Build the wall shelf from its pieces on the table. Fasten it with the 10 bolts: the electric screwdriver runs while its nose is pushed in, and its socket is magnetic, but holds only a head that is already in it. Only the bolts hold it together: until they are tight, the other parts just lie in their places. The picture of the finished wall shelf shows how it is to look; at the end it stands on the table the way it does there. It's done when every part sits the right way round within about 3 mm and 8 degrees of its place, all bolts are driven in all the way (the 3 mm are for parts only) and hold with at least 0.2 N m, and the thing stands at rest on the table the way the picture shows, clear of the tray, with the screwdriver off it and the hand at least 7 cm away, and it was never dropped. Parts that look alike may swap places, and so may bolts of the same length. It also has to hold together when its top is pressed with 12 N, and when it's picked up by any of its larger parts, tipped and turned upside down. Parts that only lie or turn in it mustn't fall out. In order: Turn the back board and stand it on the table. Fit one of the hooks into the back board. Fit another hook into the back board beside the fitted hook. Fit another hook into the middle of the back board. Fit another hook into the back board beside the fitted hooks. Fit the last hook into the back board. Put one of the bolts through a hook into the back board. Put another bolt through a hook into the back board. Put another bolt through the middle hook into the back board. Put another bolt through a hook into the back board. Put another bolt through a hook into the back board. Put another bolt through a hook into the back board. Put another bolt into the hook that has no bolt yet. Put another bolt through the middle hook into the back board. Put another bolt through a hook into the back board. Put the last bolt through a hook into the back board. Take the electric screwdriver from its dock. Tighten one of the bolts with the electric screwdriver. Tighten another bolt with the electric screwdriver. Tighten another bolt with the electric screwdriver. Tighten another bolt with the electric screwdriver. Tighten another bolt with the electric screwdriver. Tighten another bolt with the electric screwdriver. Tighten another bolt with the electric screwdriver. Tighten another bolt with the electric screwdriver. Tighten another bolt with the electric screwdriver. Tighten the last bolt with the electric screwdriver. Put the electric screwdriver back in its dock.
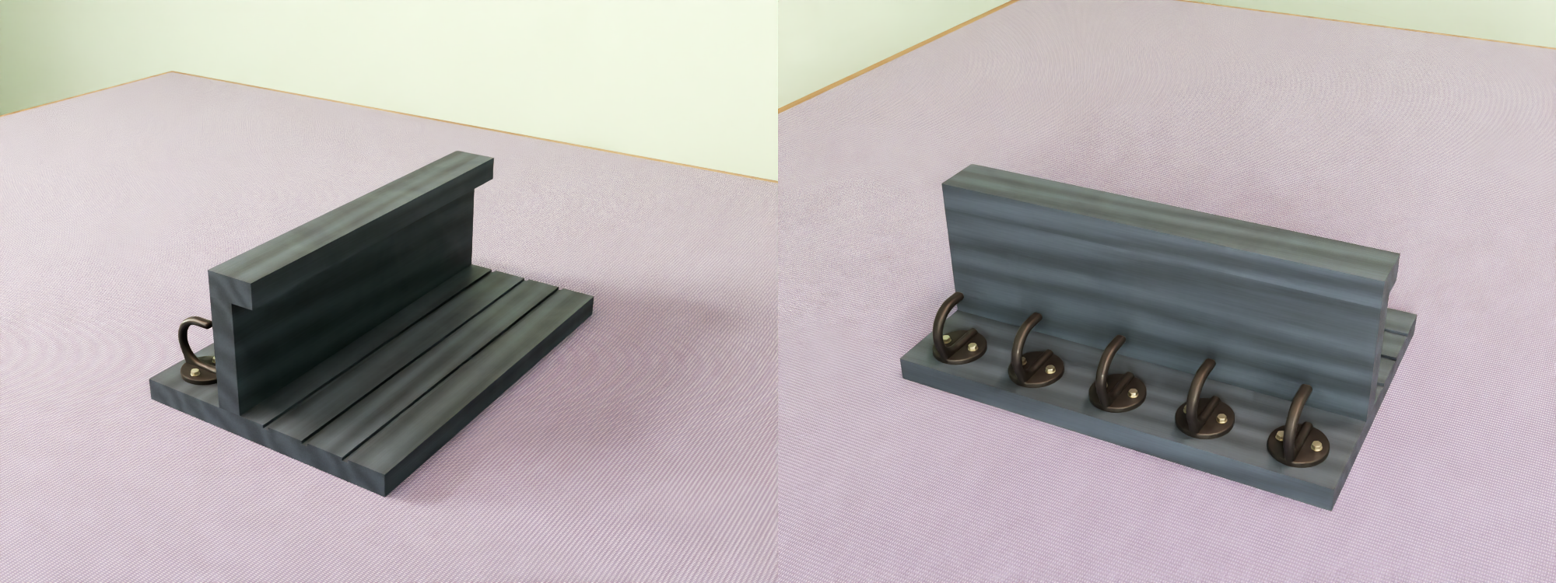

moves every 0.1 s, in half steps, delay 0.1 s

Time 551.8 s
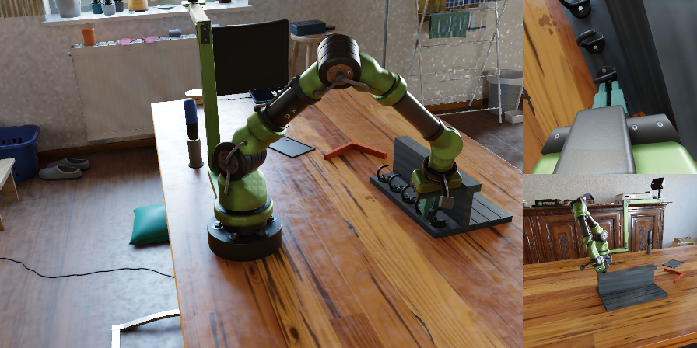C527 R590670527503593538599492511010e531568488

R493456493499498499500
R484454501499494499503
R472460523496488498500
R461466549494482497500
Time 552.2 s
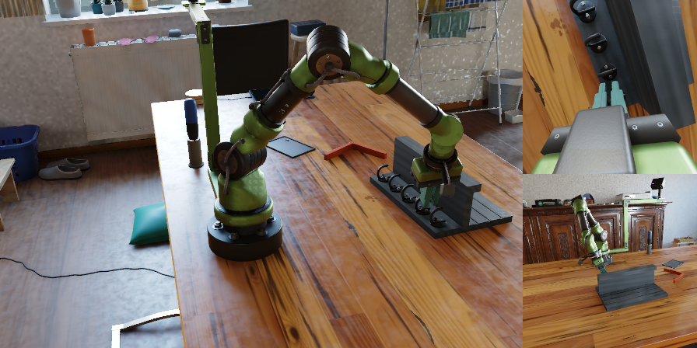C527 R589661526503593537599492513010e525563489

R450478573494476497500
R445488585492474497500
R444494589492472497500
R445496591494472497500
